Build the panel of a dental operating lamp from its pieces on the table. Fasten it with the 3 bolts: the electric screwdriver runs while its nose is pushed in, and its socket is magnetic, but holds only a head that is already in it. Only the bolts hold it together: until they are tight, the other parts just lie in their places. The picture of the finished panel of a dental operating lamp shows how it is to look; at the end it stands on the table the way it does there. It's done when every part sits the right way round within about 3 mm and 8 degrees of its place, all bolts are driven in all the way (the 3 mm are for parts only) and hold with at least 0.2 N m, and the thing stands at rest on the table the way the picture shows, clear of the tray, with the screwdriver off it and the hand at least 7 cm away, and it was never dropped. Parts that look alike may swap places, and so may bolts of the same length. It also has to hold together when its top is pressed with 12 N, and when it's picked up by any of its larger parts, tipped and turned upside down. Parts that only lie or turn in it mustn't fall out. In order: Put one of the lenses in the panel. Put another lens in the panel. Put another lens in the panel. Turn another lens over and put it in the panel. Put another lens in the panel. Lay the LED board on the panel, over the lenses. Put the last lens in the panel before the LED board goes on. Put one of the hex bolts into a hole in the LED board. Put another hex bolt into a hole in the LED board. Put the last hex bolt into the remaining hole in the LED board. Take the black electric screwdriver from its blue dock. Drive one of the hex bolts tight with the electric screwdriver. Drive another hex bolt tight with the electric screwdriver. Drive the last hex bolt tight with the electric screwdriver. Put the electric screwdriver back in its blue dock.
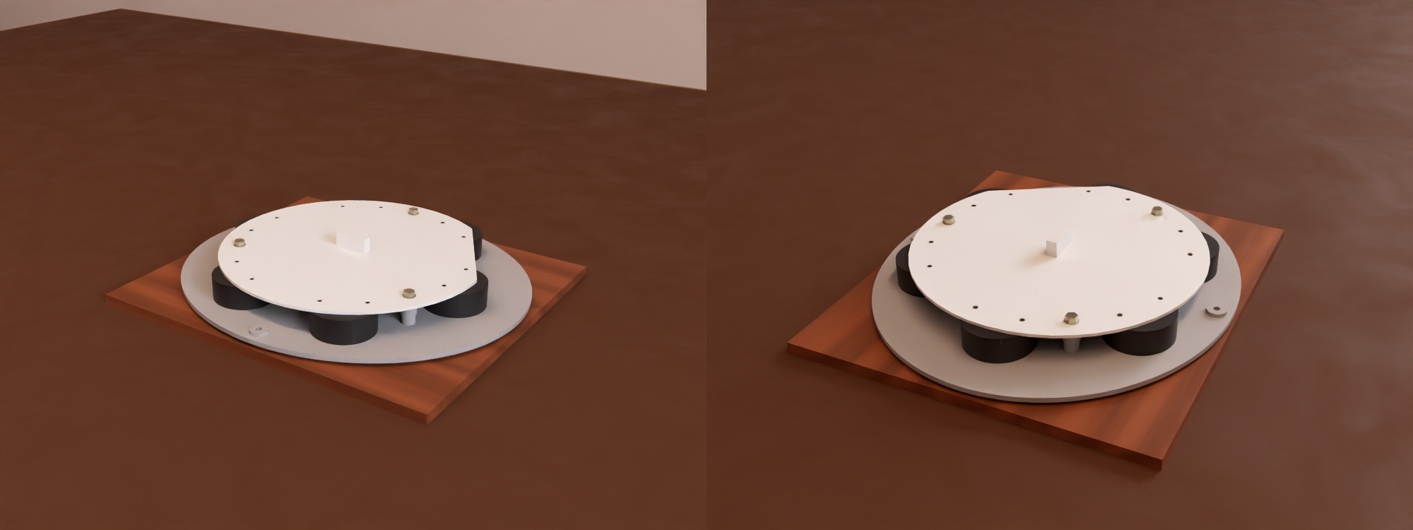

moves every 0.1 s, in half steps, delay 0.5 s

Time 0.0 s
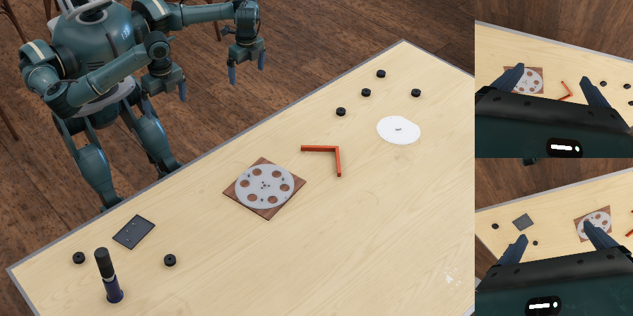C545 R440775572501600499577500564110e374752556 L499793633500600500577500564110e499770701

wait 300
R500494500 L500494500
R500482500e500482500 L500482500e500482500
R500470500e500468500 L500470500e500468500
R500470500 L500470500e500466502
R500480500 L500482500
R500494500 L500494500
hold
hold
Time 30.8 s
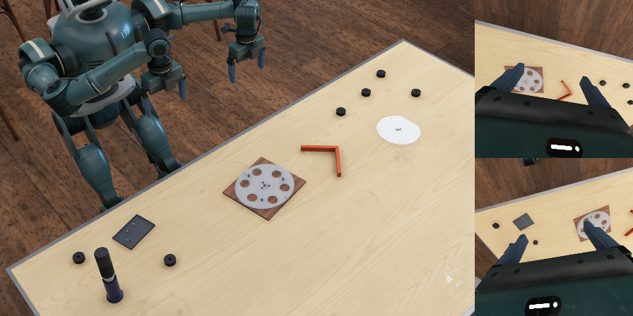C545 R440772572501600499577500564110e374750556 L499790633500600500577500564110e499768700

hold
hold
hold
hold
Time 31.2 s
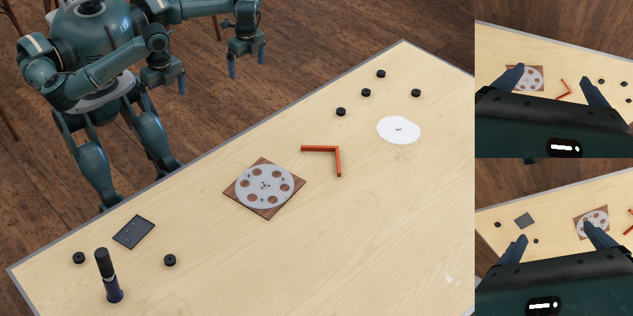C545 R440769572500600499577500564110e374745556 L499787633500600500577500564110e499764701

L500502498
L503504494498502496500
L507506487493504495500
L508510483491506491500
L512512477489508489500e499498506
L515514470486512485500
L516512466484516482500
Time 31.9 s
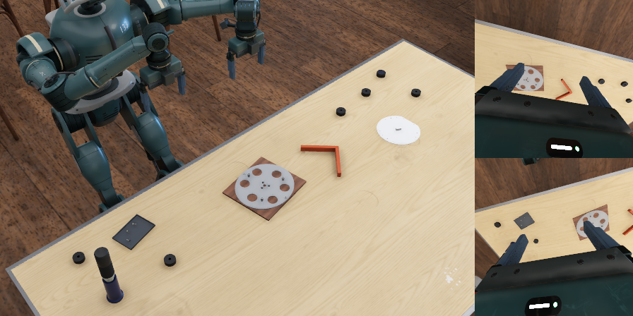C545 R440768572501600499577500564110e374745556 L499787633500600499577500564110e499764700

L518514460482518478500e499500510
L519512454479522474500
L519508450477526470500
L516506444474532467500e499504512
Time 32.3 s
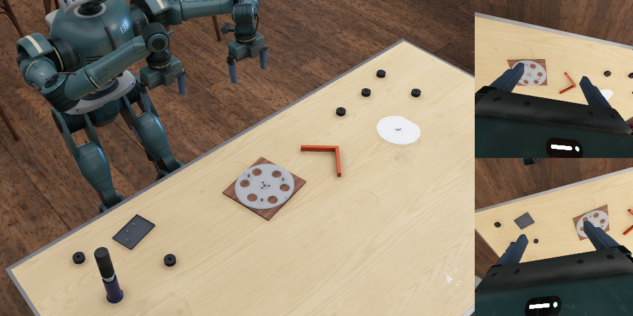C545 R440769572500600499577500564110e374746556 L502789628507599492580499559110e499764701

L512500440474536465500
L506494439474540461500e498500514
Re502508504 L497488438473544457500
L487478437473548453500e498504514
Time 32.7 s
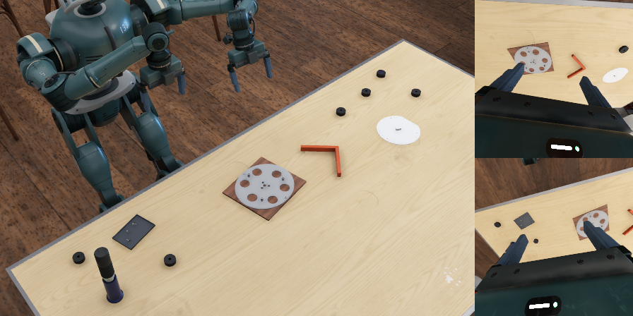C545 R440768572501600499577500564110e374745556 L506792619522594476588492547110e499765702

L475470436470550449500
L466456441468550449500e496498519
Re502506502 L454452447466552449500
L447444453462552450500e496502521
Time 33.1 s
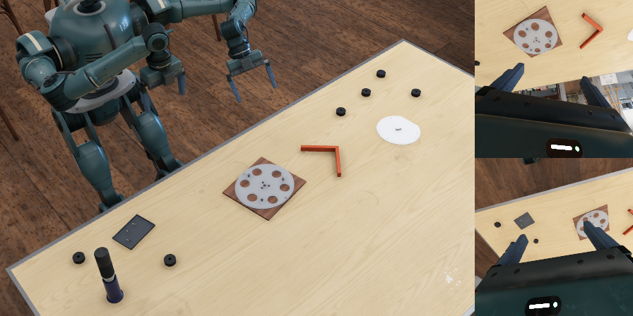C545 R440768572501600499577500564110e374745556 L508792606536579450593473524110e499766705

L440436464460550450500
L431428477461548452500e494498521
L426436490461548456500
L426446502465548457500e494502521
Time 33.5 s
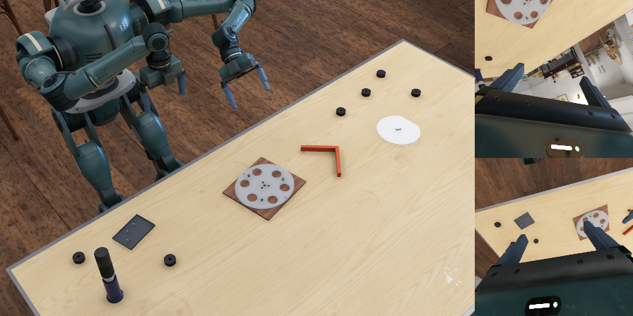C545 R440768572501600499577500564110e374745556 L502784592536550421581441500110e498767708

L423464512473548459500
L422484522482550460500
L423508530492550461500
L427534536501548458500e496498515
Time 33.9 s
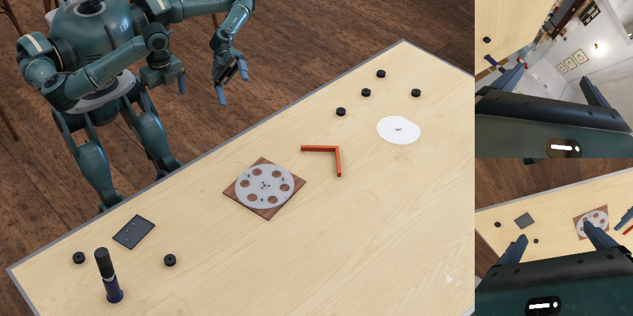C545 R440768572501600499577500564110e374745556 L488770585515514402552415496110e498768712

Re500500500 L430556542509548457500
L439584551519548454500e495504513
Re498496498 L452594557523544453500
L468612562531540452500e497510508
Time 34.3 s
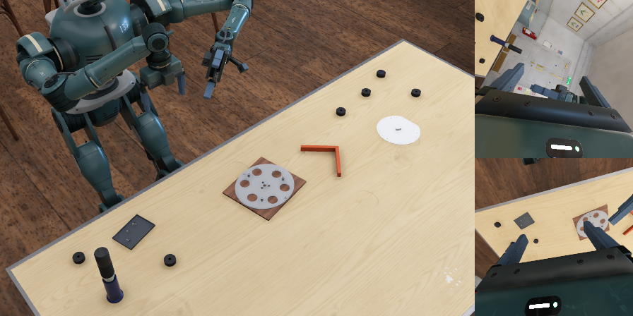C545 R440768572501600499577500564110e374745556 L472764589479498402522403498110e496769716

Re498494498 L485610566533536452500
L503616570537530454500e497510506
Re498494496 L518608574539526452500
L532604575541520453500e497510506
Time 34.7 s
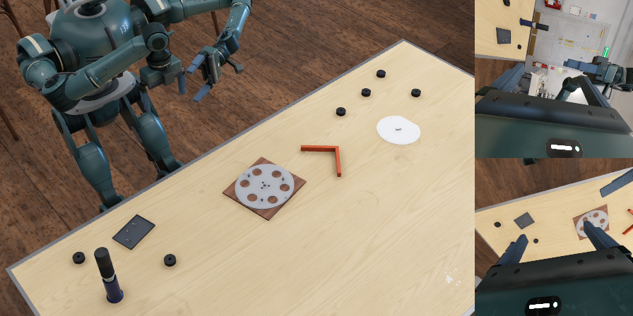C545 R440768572501600499577500564110e375746556 L459775597451514414491401489110e495768719

Re500494496 L544588574539516456500
L552578571538512460500e498510504
Re500496496 L557562566536508460500
L559556564534504462500e498510502
